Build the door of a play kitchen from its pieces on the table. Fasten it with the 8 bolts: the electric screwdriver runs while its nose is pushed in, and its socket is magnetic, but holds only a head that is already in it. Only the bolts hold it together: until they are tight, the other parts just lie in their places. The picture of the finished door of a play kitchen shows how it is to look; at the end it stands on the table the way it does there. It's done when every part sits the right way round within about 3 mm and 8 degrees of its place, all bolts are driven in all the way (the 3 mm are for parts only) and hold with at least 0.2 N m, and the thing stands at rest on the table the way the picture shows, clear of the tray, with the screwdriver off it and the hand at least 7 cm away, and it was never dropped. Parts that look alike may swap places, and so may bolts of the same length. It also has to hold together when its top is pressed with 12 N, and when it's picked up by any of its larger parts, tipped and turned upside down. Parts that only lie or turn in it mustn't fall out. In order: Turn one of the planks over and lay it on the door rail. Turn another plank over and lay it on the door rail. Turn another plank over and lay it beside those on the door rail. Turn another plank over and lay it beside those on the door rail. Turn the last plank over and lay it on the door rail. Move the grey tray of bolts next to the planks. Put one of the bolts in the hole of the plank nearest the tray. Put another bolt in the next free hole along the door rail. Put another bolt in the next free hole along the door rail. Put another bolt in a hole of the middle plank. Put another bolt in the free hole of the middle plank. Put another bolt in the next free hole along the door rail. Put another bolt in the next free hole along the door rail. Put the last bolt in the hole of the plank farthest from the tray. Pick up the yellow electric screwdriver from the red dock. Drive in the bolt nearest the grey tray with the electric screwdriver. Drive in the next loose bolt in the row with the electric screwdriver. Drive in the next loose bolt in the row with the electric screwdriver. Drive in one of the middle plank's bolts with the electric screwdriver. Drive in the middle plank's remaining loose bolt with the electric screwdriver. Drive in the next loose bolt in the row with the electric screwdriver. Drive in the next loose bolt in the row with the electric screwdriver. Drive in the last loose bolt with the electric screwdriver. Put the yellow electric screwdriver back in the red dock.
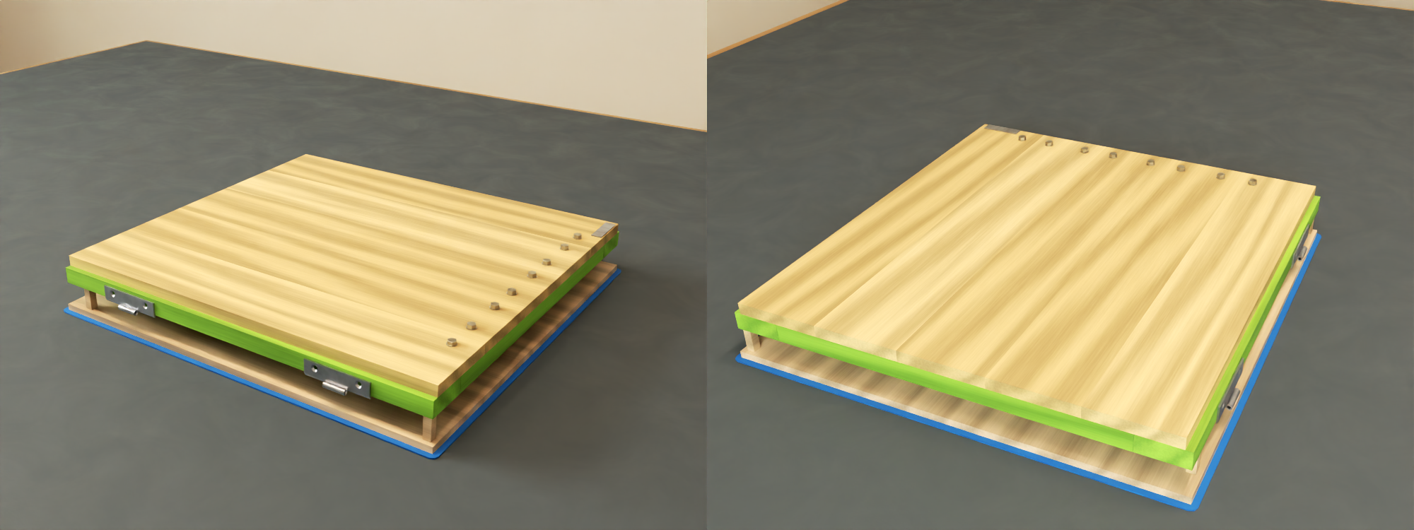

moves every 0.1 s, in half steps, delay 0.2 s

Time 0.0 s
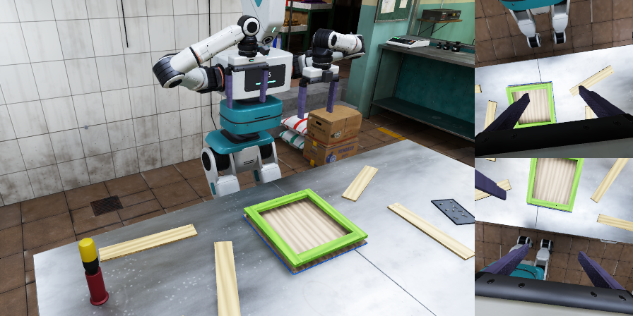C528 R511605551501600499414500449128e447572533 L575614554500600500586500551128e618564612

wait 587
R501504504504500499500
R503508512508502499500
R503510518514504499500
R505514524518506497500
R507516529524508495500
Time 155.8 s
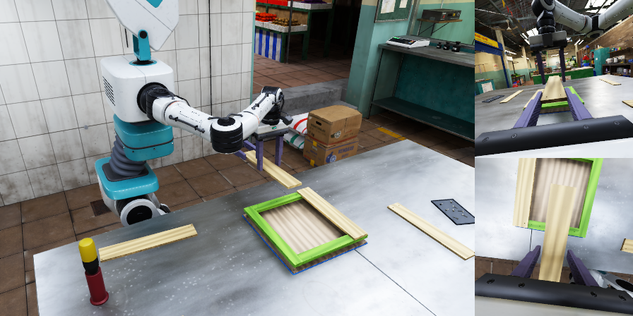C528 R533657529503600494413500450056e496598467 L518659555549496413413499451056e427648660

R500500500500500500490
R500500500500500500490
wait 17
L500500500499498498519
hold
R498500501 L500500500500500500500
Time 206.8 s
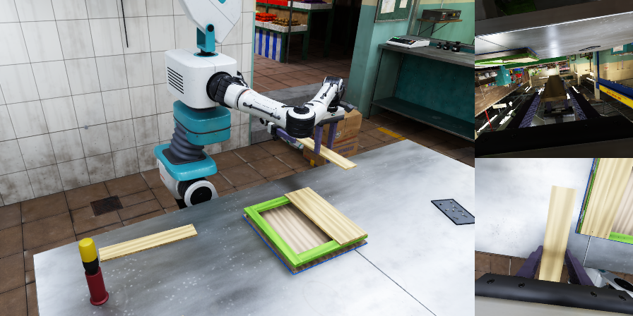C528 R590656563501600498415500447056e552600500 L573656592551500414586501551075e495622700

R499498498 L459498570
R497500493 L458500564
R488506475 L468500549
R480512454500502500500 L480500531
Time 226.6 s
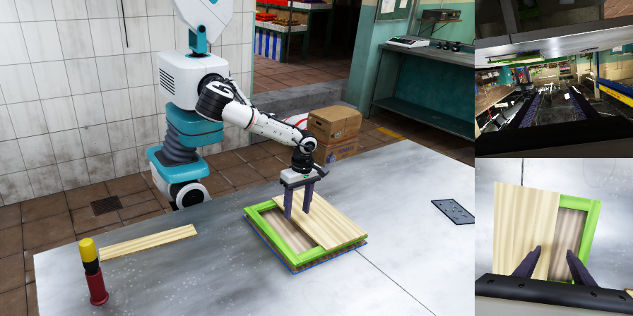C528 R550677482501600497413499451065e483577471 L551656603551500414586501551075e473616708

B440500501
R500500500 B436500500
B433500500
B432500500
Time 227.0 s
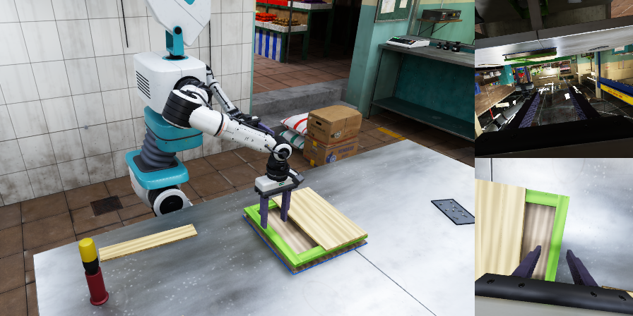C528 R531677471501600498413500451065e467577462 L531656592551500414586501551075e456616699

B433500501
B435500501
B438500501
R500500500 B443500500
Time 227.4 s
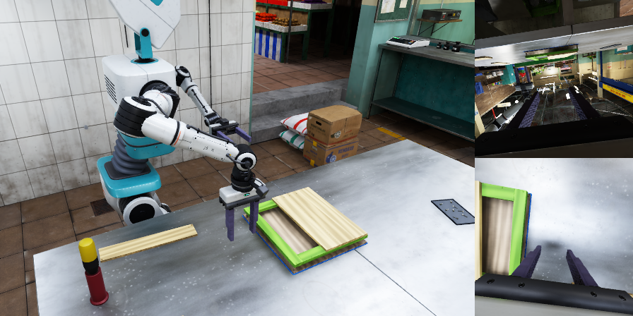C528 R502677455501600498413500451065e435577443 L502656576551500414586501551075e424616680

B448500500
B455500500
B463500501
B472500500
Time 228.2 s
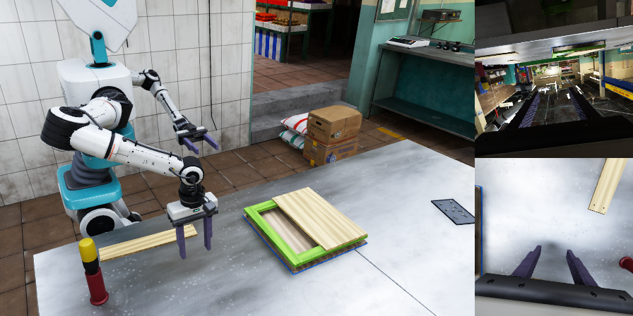C528 R474677438501600498413500451065e408577427 L474656560551500414586500551075e396616664

hold
hold
hold
hold
hold
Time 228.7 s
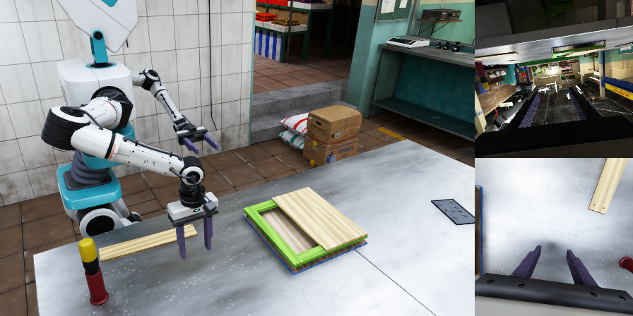C528 R475677439501600498413500451065e408577427 L475656560551500414586501551075e396616664

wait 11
R500496496497500499500
R497494488495502498518
R493494466490502495500
R493498445484504493500
R493506428477506492500
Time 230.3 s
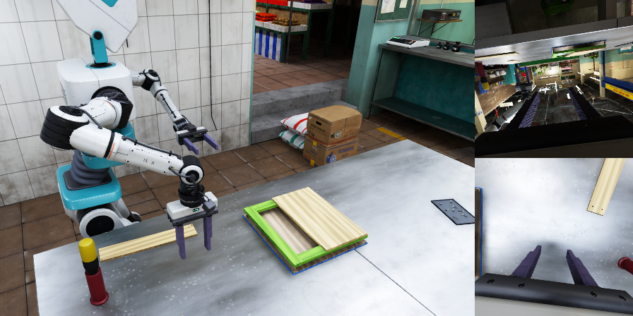C528 R474676437502600495413499451067e406576428 L475656560551500414586501551075e396616664

R493512417474506489500
R493512412471506488500e484494502
R492508409471508488500
R492508409473508487500
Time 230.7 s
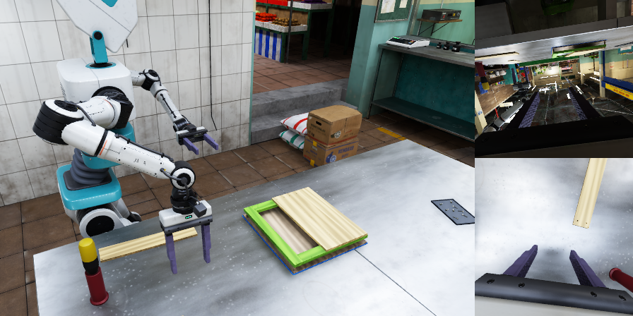C528 R472678420509597478411498455083e403574429 L475656560551500414586501551075e396616664

R492508409471506486500
R493506410471506486500
R492508415473506487500
R490512426476506488500e487528494
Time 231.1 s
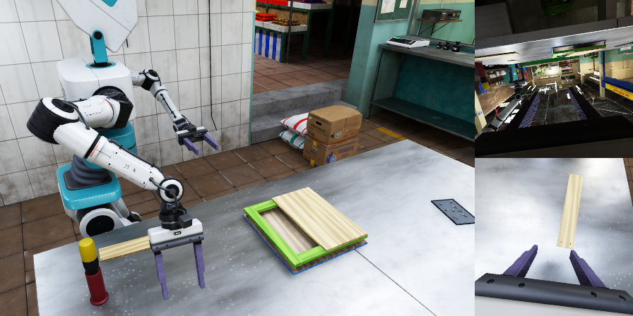C528 R471680403515590460408497460083e401573429 L475656560551500414586501551075e396616664

R492514441480504488500
R493514462486502493500
R497512482
R500506494497502499500
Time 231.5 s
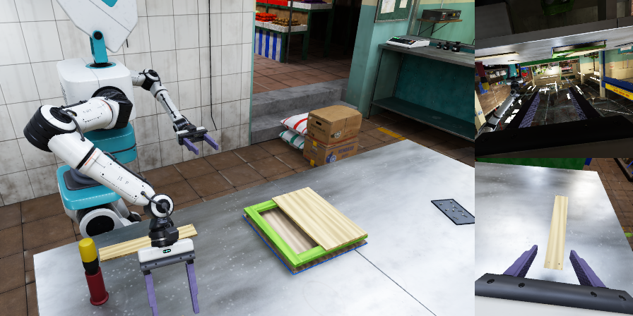C528 R469683385522579443407500464083e399579428 L474656560551500414586501551075e396616664

hold
hold
hold
hold
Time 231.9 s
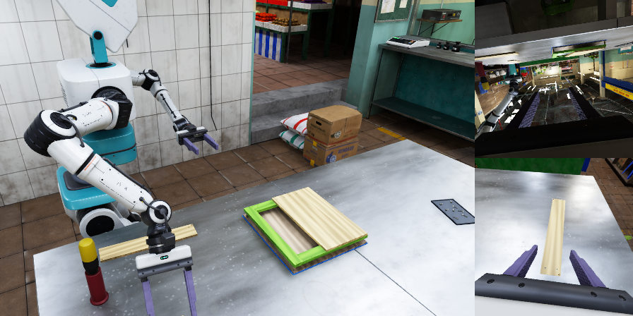C528 R468684384522578441406500465083e399580427 L474656560551500414586501551075e396616664

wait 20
R500502500500500500484
R500508500
R500514500500498500500
R502526499
R501536497
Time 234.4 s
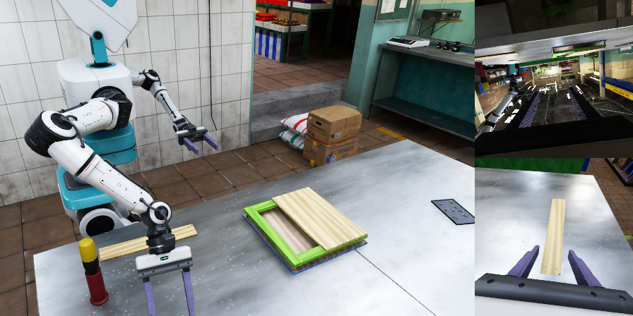C528 R468685384522578441407500465067e399581427 L475656560551500414586501551075e396616664

R502536499
R502528499
R503518501
R498510501500500500460
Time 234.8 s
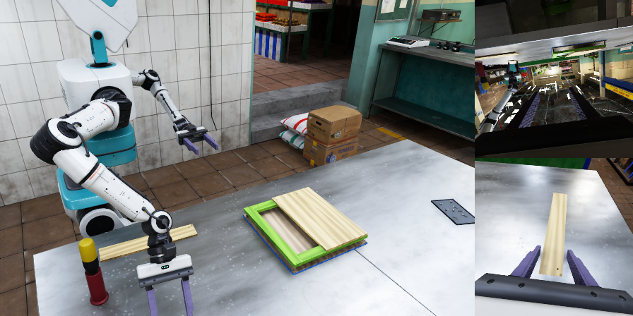C528 R469692384522578441407500464067e402585426 L475656560551500414586501551075e396616664

R498504501500500500460
R498502501500500500460
R500500500
R500500500500500500490
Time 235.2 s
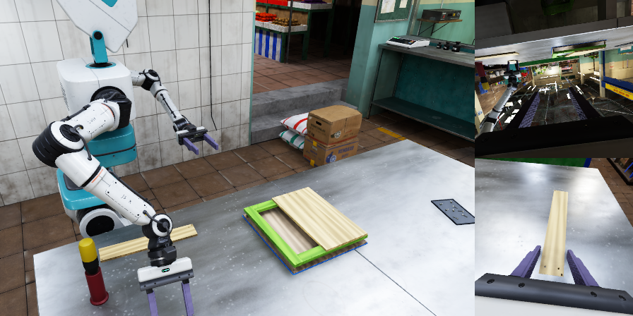C528 R469694384523578441407500464056e403586426 L475656560551500414586501551075e396616664

R500500500500500500490
R500500500500500500490
R500498504
R499498509
R499498524
R498498539
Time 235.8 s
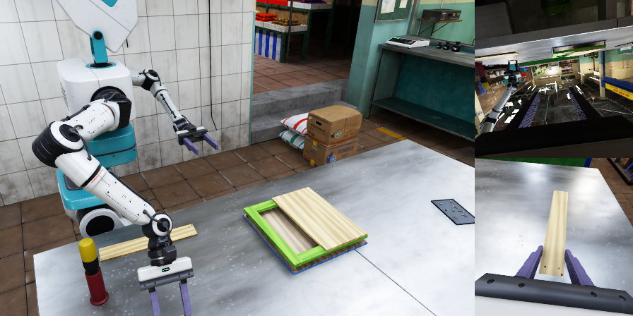C528 R469694385523578441407500464056e402586426 L475656560551500414586501551075e396616664

R496498555
R495498562
R496500566
R499502567
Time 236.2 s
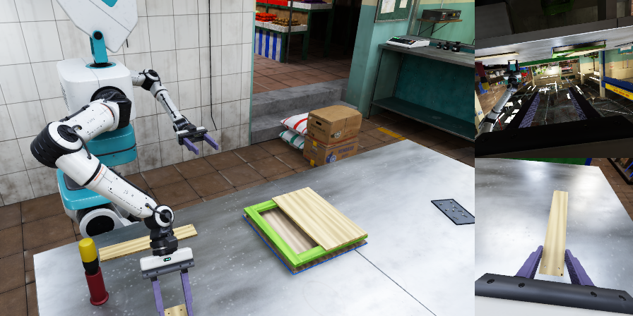C528 R468693396523578441407500464056e401587426 L475656560551500414586501551075e396616664

R502502559
R502502549
R501502534
R498502518500500500516
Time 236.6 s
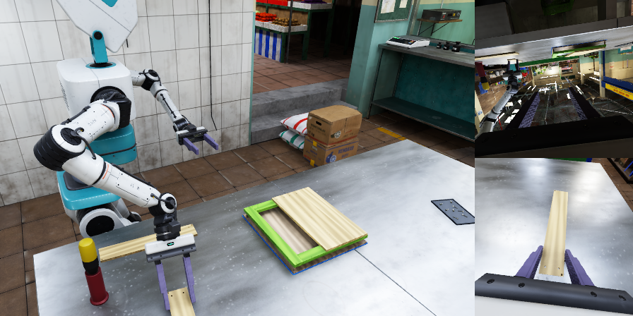C528 R468694409523578441407500464056e404589426 L475656560551500414586501551075e396616664

hold
R501500502
hold
hold
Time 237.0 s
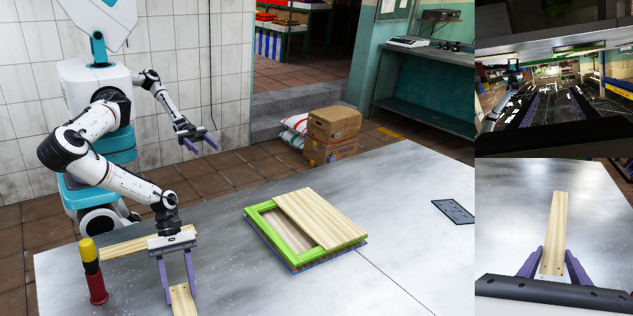C528 R468694411523578441407500464056e405589426 L474656560551500414586501551075e396616664

hold
hold
R500494500
R500486500
R500474496503500503500
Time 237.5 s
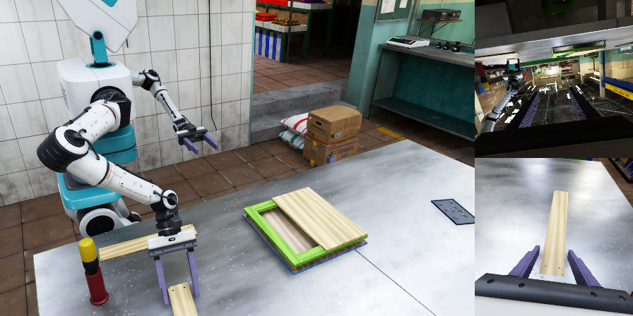C528 R468694411523578441407500464072e405589426 L475656560551500414586501551075e396616664

R501464487509500505512
R508470471523500510500e472468507
R516480453536500514500
R524490441543500515500e501492502
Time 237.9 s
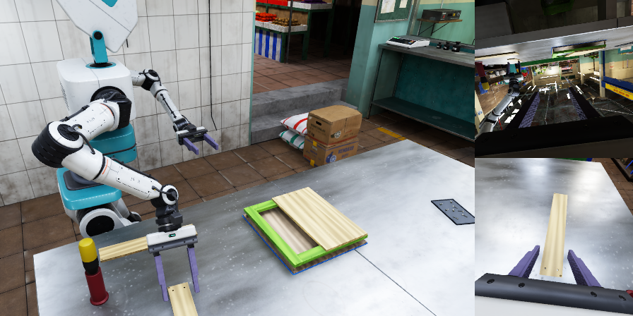C528 R468688409520581446407499464072e400584427 L475656560551500414586501551075e396616664

R525496438545500517500e513532495
R526498445544500515500
R521498451540500514500
R518500458535500512500
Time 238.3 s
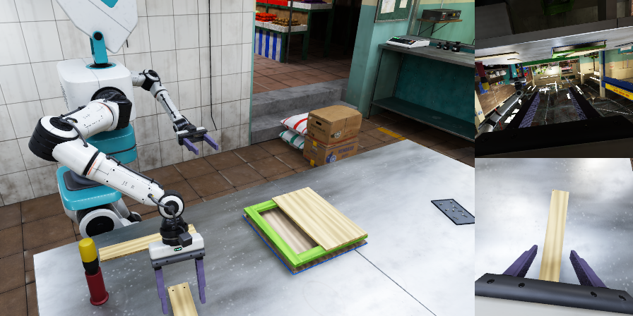C528 R473686396509596474407499465084e404587426 L474656560551500414586501551075e396616664

R512500471525500509500
R506500483513500506500
R501500491
hold
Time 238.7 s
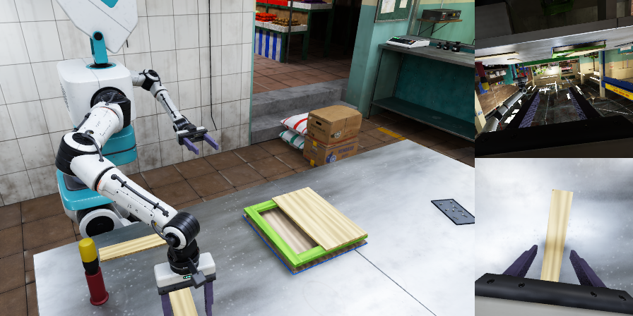C528 R476686389502600497407500464084e414593426 L475656560551500414586501551075e396616664

hold
hold
hold
hold
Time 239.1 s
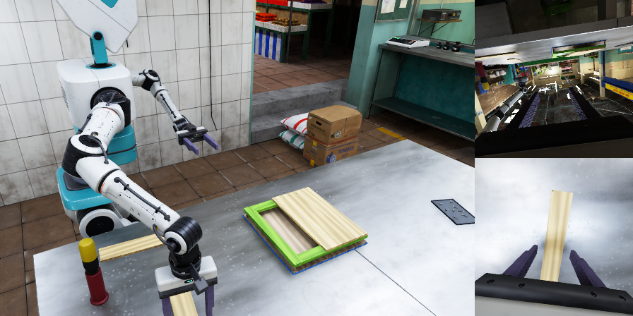C528 R476686388501600498407500464084e416594426 L475656560551500414586501551075e396616664

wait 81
R500502500500500500484
R502508499
R502514499
R502526499
R500536500
R500536500
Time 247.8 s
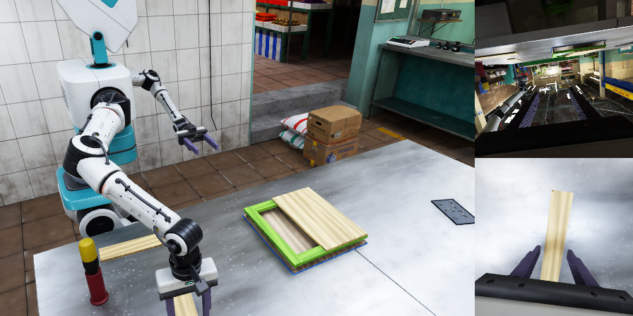C528 R477688388501600498407500464068e418595426 L475656560551500414586501551075e396616664

R500530500
R499520498
R499510498
R500504500
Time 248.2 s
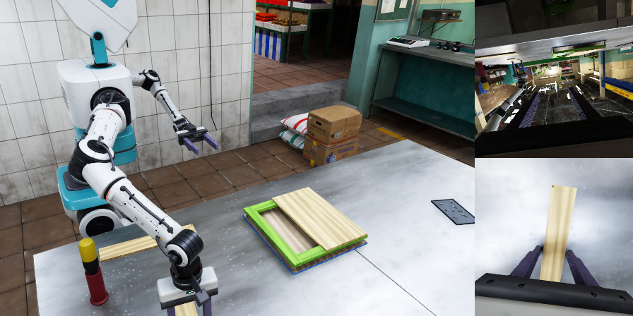C528 R477695388500600498407500464068e419597426 L475656560551500414586501551075e396616664

hold
R500502500500500500460
R500502500500500500460
R500502500500500500460
R500502500500500500460
